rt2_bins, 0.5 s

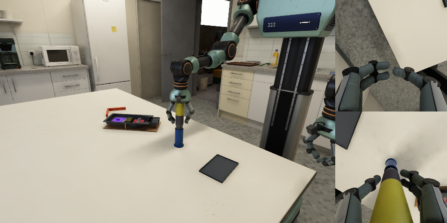R 608 -196 893, 0 -1 -100, 71 -71 1, 42, tips 0 -31 146, 12 28 146, -12 28 147. L 456 290 873, 0 -2 -100, -48 -88 1, 5, tips 0 12 129, 12 -11 131, -12 -10 130. Base. Camera 1139 371 1221, -59 -73 -35, -78 63 0

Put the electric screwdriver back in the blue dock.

0 127 128 129 128 128 128 114 128 124 128 128 133 128 128 133 128 128 128 128 128 128 128 245 128 128 128 128 128 128 128 128 128 128 128 128
